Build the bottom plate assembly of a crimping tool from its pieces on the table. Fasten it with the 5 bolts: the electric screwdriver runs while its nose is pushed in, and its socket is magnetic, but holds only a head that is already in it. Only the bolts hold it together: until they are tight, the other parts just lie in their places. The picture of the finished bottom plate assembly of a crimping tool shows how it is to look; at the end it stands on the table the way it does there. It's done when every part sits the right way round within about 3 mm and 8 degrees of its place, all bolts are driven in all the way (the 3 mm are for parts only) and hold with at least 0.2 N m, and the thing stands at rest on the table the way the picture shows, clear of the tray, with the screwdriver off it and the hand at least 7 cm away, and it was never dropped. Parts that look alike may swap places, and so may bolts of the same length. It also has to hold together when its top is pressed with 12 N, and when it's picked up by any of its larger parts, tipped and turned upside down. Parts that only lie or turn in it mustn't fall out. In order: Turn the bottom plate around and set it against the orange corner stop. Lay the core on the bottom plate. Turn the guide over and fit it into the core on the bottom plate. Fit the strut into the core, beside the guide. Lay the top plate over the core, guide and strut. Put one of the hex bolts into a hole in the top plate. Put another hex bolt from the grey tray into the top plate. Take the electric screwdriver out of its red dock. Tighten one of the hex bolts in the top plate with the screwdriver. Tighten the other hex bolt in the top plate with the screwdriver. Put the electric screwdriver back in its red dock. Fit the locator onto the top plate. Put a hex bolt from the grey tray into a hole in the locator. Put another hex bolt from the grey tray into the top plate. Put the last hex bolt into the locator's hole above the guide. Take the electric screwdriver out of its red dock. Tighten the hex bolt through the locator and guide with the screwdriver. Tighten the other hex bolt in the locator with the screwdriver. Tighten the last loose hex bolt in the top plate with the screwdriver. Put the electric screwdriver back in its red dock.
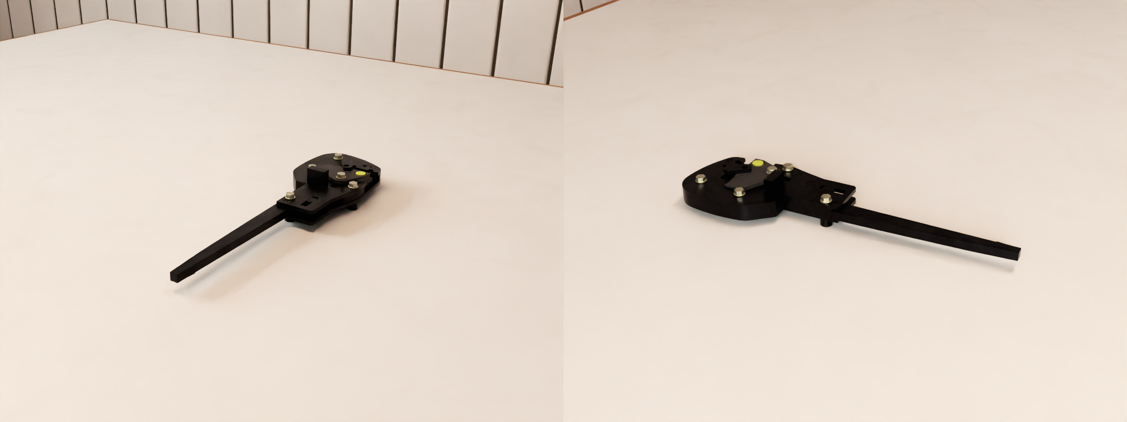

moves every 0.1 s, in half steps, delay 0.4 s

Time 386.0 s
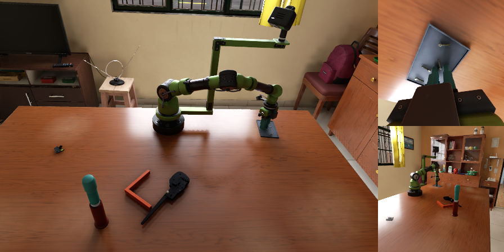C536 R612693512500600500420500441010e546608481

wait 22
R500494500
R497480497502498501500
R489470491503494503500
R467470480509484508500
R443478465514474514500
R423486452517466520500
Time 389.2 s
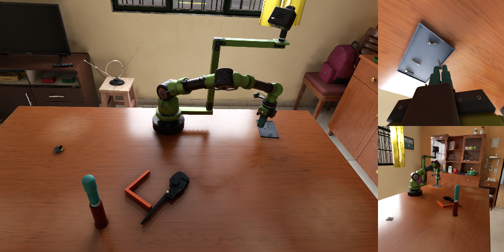C536 R601686505490599508432499427008e538603473

R411492438513458532500e477496481
R409490437510458532500
R408490436507456532500
R410490433504456532500
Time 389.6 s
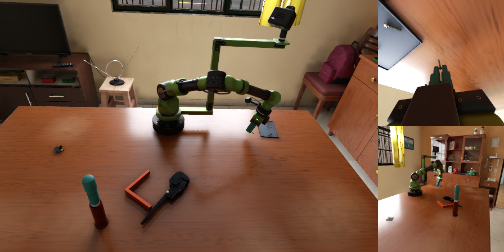C536 R584684494471595515454500411008e531602465

R410490430502458533500
R410490430500458531500e488482505
R413488430499456533500
R414488428496456533500
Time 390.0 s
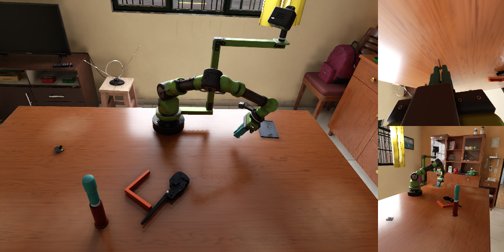C536 R564682481447585509484500401008e527599463

R414488428492456532500
R415488424488456529500
R418486424487456531500e484478510
R419484422486456530500
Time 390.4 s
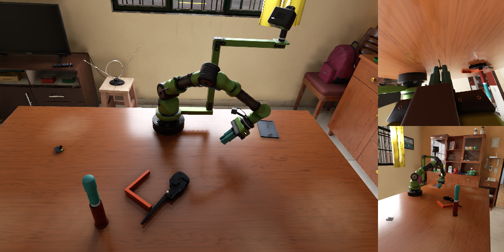C536 R543680464428568486519501402008e523593465

R419486425483456527500
R421488426479458525500
R426490430479458525500
R433488434479460522500
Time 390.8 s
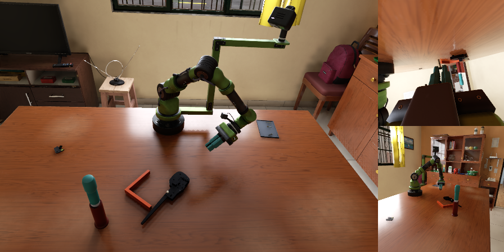C536 R527677450424552461546501411008e520589467

R441488440482464516500e491502492
R452492452484470513500
R466498466488478508500
R481508482493488505500
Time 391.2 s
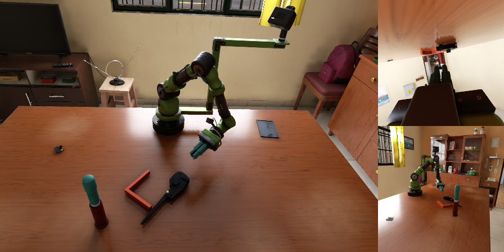C536 R510675434432531433571501429008e518586468

R492512494
R498508499
hold
hold
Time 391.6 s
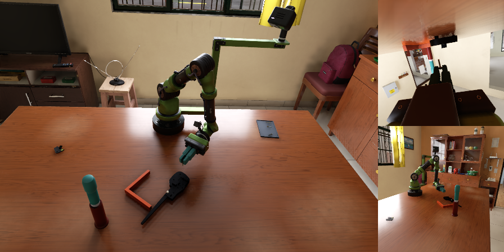C536 R501674425445518418583501444008e517588466

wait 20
R495500491
R485502477
R475502464498500499500
R468502455
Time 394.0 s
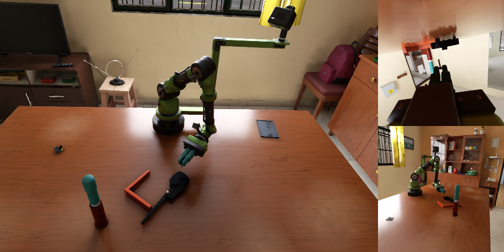C536 R500675425445517418583501444008e518589465

R471510457
R480522471
R490524487
R497522497
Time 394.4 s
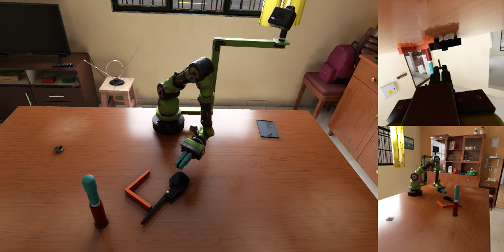C536 R496675419445517418583500444008e516589464

R500512500
hold
hold
R500500500
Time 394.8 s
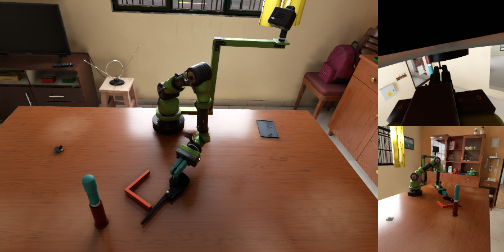C536 R493679414445517418583500444008e514592460

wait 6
R501500498
hold
R501502498
hold
hold
hold
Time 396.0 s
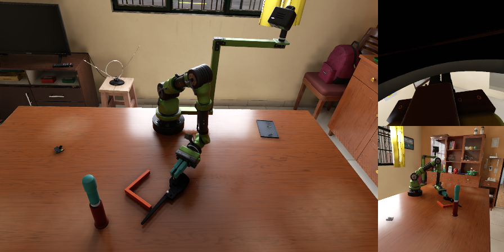C536 R493681414445517418583500444008e515594459

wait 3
R500502500
R500506500
R500508500
R500508500
R500508500
R503508500e499508492
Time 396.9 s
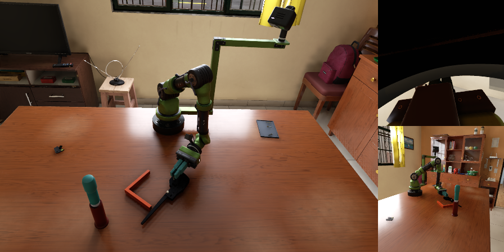C536 R493681414445517418583500444008e515594458

R503508500
R501508498500498500500
R501508498
hold
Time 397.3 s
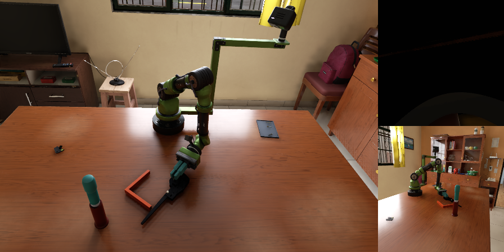C536 R493683414445517418583500444008e516596458

hold
R500500500
R501500498
hold
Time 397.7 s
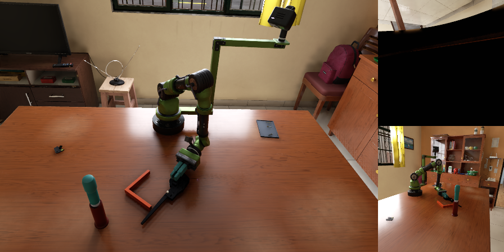C536 R493684414445517418583500445008e516598456

hold
hold
hold
hold
hold
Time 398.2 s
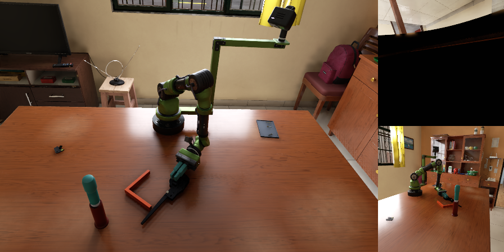C536 R493684414445517418583500445008e516597456

hold
hold
hold
R503500500500500500515
R503500500500500500508
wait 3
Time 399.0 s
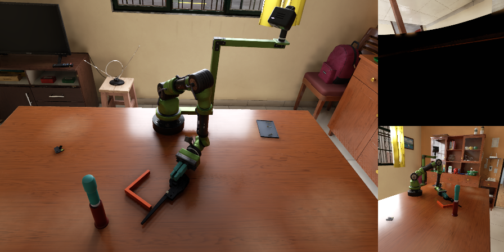C536 R493684414445517418583500445008e516597456

hold
hold
hold
hold
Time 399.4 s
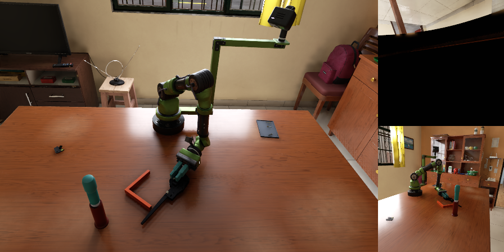C536 R493684413445517418583500445016e516597456

hold
hold
hold
hold
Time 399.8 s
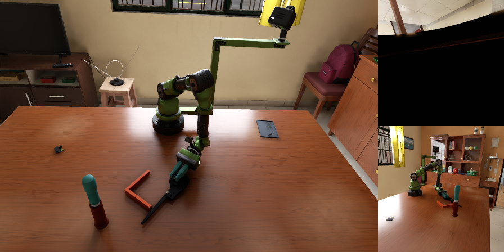C536 R493684414445517418583500445016e516597456

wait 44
R500494500
R500478500
R496462499503506497500
R488454495508520494500
R478456492513534490500
R469468490516548484500
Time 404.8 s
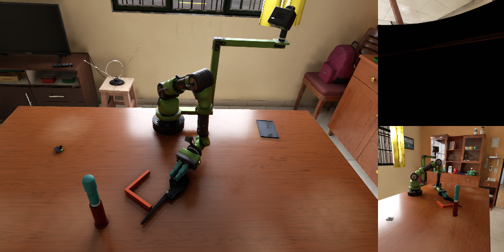C536 R493683414445517418583500445016e516597457

R465478489518554479500
R466482490518556476500
R469482490513558475500e455492494
R469482490511560475500
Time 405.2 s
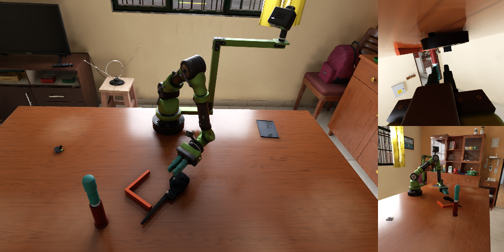C536 R489674412429528435568500427016e505585462

R471482491509558474503
R474482491506558471500
R475482489502558470507
R475482489497558472500
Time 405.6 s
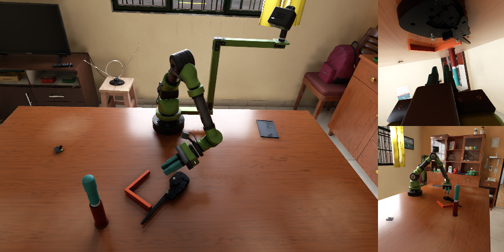C536 R483670410417546468536500407016e498582462

R476482488496558473506
R477482486493556474500
R479482485489556473507e458512485
R480480483488558474500
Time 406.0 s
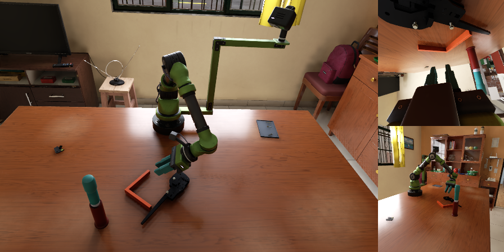C536 R477666408423564505493500400023e491583460

R480480481484558476509
R481478479481558479500
R481478479480558481507
R481478476479558482500
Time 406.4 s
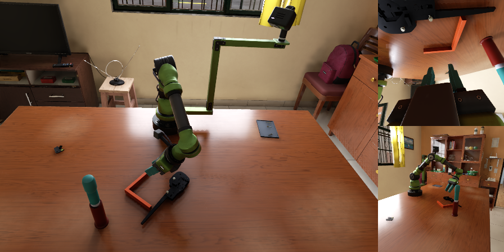C536 R472662405446579530451500413036e483585456

R481478473476558485506
R481478473473558488500
R479478472471556491504
R476478470471556494500
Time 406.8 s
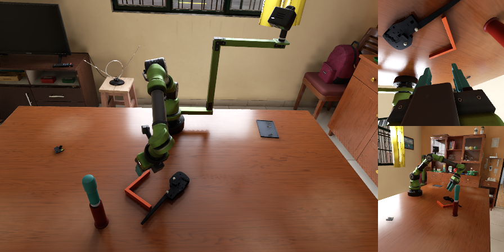C536 R468657400478591535416500446052e473587455

R473478470471558497503
R472478471472558500500
R472476471471558504500e487480528
R470476470471558507500
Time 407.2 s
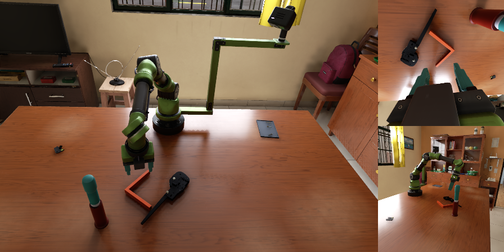C536 R464653394495597522402499481062e468586458

R469474469472558508500
R468476470474558512500
R468476473476556514500
R468476476479554516500
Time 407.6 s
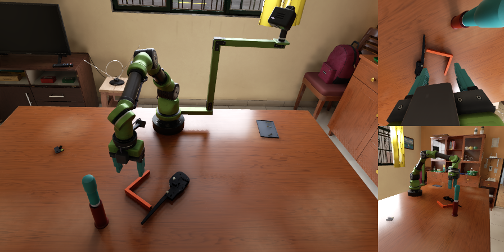C536 R457647387499600499405499530065e465581465

R471478478482548516500
R477480484486538514500
R483486489490528512500
R488492493494520508500
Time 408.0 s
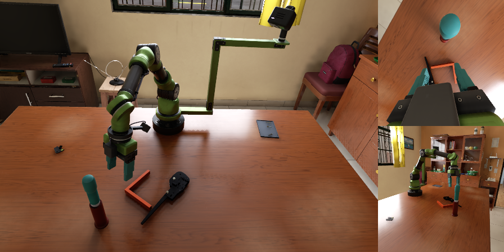C536 R451642382488598486422499563065e467578467

R494496495496512505500
hold
R500500500
hold
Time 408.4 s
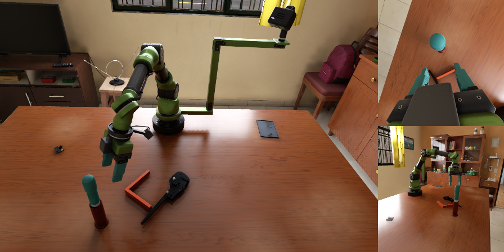C536 R446639378473594481442500582065e471578466

R500500500500500500500
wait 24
R494502495
R483506489
R470510483500500500503
R462514476
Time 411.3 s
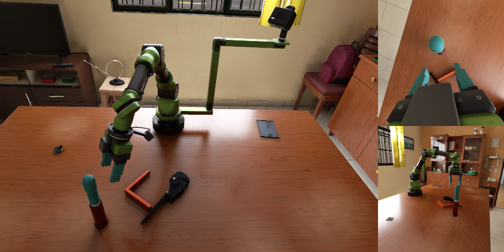C536 R446639378472594481444500583065e471578466

R462514474500500500495
R467512477
R471510481499500502488
R474510484
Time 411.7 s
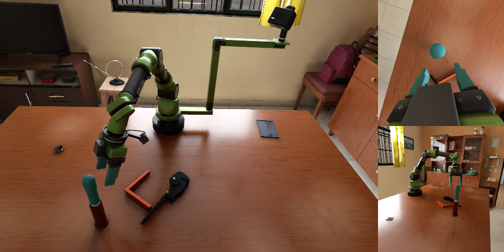C536 R440640375472594481444500583065e469582462

R477510486500500500487
R482506487
R489502491
R495502496
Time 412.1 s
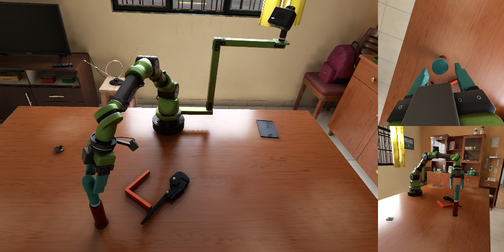C536 R434643370471594481444499583056e466587457

hold
hold
hold
hold
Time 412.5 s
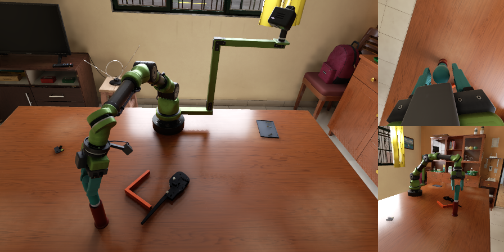C536 R431644368472594482444499583054e465590455

hold
R500500500500500500460
R500500500500500500460
R500500500500500500460
R500500500500500500460
R500500500500500500490
R500500500500500500490
R500500500500500500490
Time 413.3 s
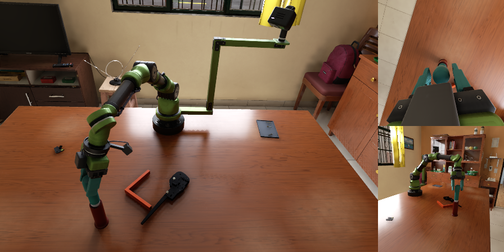C536 R431644368471594481444499583050e465590455

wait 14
R500496500
R501484498
R504470501
R510464506
R517462511
R523466516
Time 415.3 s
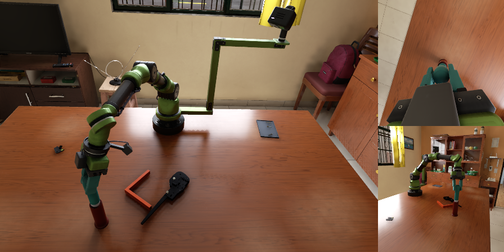C536 R431644368472594482444499583037e465590455

R530474520
R539478522
R539478525
R541484526
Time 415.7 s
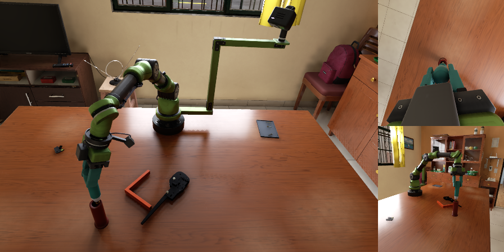C536 R433635370469593480444500583037e467586458

R541490526
R539484525
R533476523
R526472516
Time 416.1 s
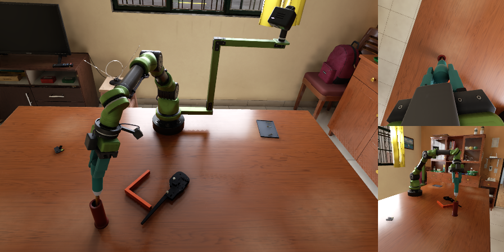C536 R438631373468592479444499583037e470582461

R521466512
R518462510
R518464510
R514472509
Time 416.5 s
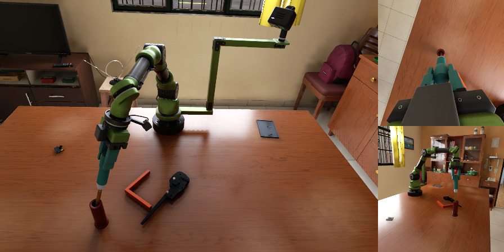C536 R445626378469593480444499583037e473578466

R512480507
hold
hold
R500498500
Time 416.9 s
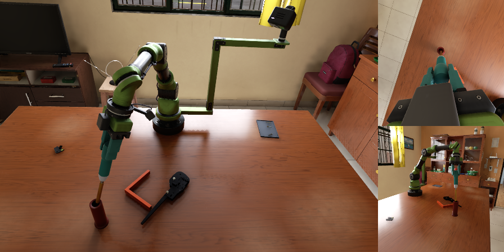C536 R447618379470593480444499583037e474577467

hold
hold
hold
hold
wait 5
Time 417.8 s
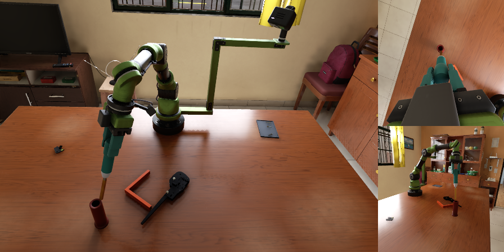C536 R448617380472594482444500583037e474577466

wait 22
R503496503
R514490509
R526484516
R545484524501500498500
R558496530505500494500
R567516530507500488500
R565534528510502485500
R567542530510500485500e501492514
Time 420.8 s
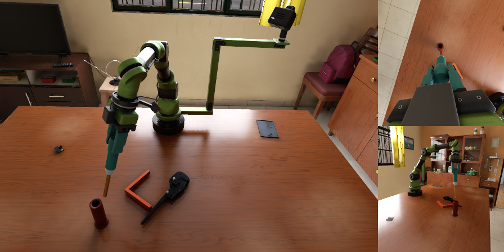C536 R452615382472594482444499583037e475576468

R567544530510500485500
R566542527511500483500
R563538524511500483500
R553532521509500486500
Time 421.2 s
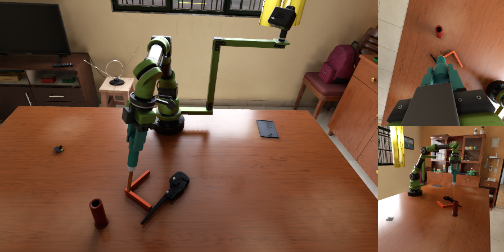C536 R468621390482598488444499583037e478572474

R543526517506500490500
R531518513505500494500
R518508507503500497500
R509502502
